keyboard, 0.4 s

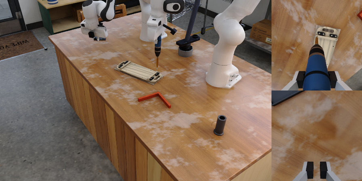R -304 843 1738, 7 99 15, 91 -1 -41, 10. L 115 676 1372, 1 100 -1, -45 0 -89, 36. Camera 917, -1 60 80, 100 2 0

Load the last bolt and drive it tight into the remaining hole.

R> d5 f2 w42 k5 q32 j1 L> d1 f9 x36
